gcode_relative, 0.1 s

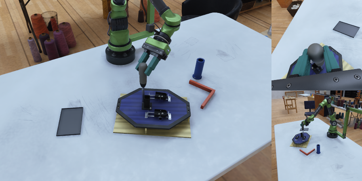R 419 -103 225, 29 -77 -57, -94 -33 -3, 34. Camera 1015 -469 768, -64 36 -68, 49 87 -1

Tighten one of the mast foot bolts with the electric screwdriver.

G91 G1 X0.2 Y0.8 Z-0.1 A0.0 B0.0 C0.0 S0.0
